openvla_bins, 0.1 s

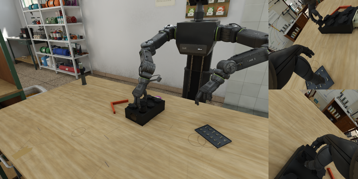R 43 79 897, 14 84 53, -67 47 -57, 40, tips 13 12 104, 21 66 105, 5 65 105, -9 36 47, -18 35 43. L 367 61 838, 5 91 42, 94 -18 29, 71, tips 13 2 104, 20 -81 105, 6 -81 106, -8 -34 55, -18 -33 50. Base. Camera 577, -5 -91 -42

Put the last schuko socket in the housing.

128 129 129 131 126 132 81 128 128 128 128 128 128 128 128 128 128 128 128 128 128 128 128 128 128 128 128 128 226 128 128 128 128 128 128 128 128 128 128 128 128 128 128 128 128 128 128
